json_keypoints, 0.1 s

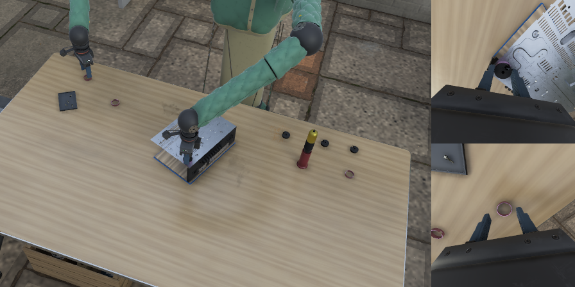R 550 -637 48, 0 0 -100, -60 -80 0, 56. L 920 13 129, 1 -1 -100, -99 -15 -1, 36. Base. Camera 1972 364 1554, -62 -15 -77, -31 95 7
{"right": {"points": [550.0, -637.2, 167.7, 572.3, -606.6, 47.7, 526.8, -667.0, 47.7]}, "left": {"points": [918.8, 14.2, 249.1, 892.0, 8.9, 128.9, 947.4, 17.5, 129.3]}, "base": [0.0, 0.0, 0.000]}

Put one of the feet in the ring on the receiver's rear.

{"right": {"points": [550.3, -637.2, 165.8, 570.5, -609.4, 45.8, 529.3, -664.2, 45.7]}, "left": {"points": [918.0, 14.0, 249.4, 881.2, 7.4, 129.2, 956.4, 19.1, 129.7]}}
